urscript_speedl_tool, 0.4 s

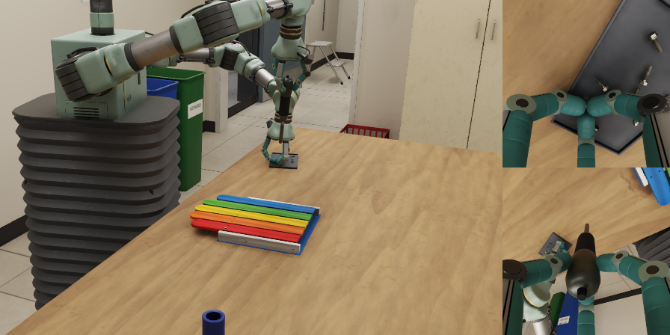R 106 334 1618, -3 97 24, -100 -2 -5, 28, tips 0 -25 144, 18 10 143, -18 10 143. L 104 658 1879, -10 99 -4, 58 9 81, 4, tips 0 9 132, 8 -5 133, -9 -5 132. Base. Camera 1421, 1 34 94, 100 -2 0

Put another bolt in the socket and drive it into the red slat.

speedl(in_tool([0.000, 0.000, 0.000, 0.00, 0.00, 0.00]), a=5) # right
rq_move(231) # right
set_thumb([0.000, 0.000, 0.000]) # right
set_index([0.000, 0.000, 0.000]) # right
set_middle([0.000, 0.000, 0.000]) # right
speedl(in_tool([0.000, -0.001, -0.001, 0.00, 0.00, 0.00]), a=5) # left
rq_move(255) # left
set_thumb([0.000, -0.002, 0.000]) # left
set_index([-0.005, 0.002, -0.001]) # left
set_middle([0.007, 0.004, 0.000]) # left
set_base([0.000, 0.000, 0.000])
